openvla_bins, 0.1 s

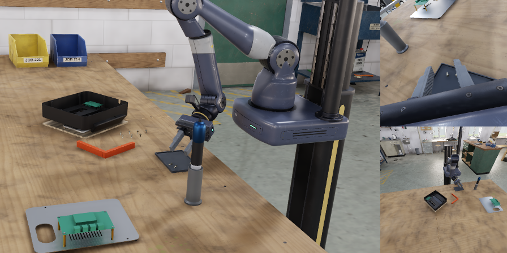R -30 68 1620, -48 66 -58, -86 -23 45, 40. Base. Camera 664, 8 -94 -33

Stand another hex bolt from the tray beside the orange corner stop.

128 129 129 128 128 128 77 128 128 128
